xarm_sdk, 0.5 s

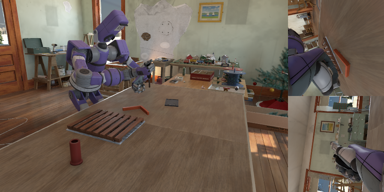R 584 59 1067, 35 79 51, 93 -33 -13, 0, tips 66 95 79, 21 34 77, 5 29 64, -11 28 61. L 504 30 851, 90 -21 -38, 31 92 24, 0, tips 17 -41 107, 19 -51 108, 7 -45 63, -10 -43 56. Base. Camera 1390 -1004 1237, -62 73 -29, 76 65 2
right.set_servo_cartesian([583.7, 59.0, 1066.9, -13.8, -58.4, -97.8])
right.set_gripper_position(0)
right.move_thumb(66.2, 95.2, 79.3)
right.move_index(20.9, 34.3, 77.0)
right.move_middle(5.3, 29.2, 64.1)
right.move_ring(-11.3, 28.3, 61.0)
left.set_servo_cartesian([504.3, 29.6, 851.4, 148.3, 63.2, 132.3])
left.set_gripper_position(0)
left.move_thumb(17.5, -40.8, 106.5)
left.move_index(19.2, -51.1, 107.9)
left.move_middle(6.8, -44.8, 62.9)
left.move_ring(-10.3, -43.0, 55.6)
base.move(0.0, 0.0, 0.0)

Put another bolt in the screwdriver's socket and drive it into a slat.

right.set_servo_cartesian([583.7, 59.2, 1067.3, -13.9, -58.5, -97.7])
right.move_thumb(63.7, 96.0, 79.3)
right.move_index(21.1, 34.3, 73.2)
right.move_middle(5.5, 31.0, 60.9)
right.move_ring(-11.5, 29.4, 59.1)
left.set_servo_cartesian([544.4, 60.7, 858.5, 149.2, 63.7, 133.6])
left.move_thumb(20.5, -56.7, 93.3)
left.move_index(20.2, -44.1, 105.8)
left.move_middle(6.7, -44.9, 62.9)
left.move_ring(-10.2, -42.6, 56.1)
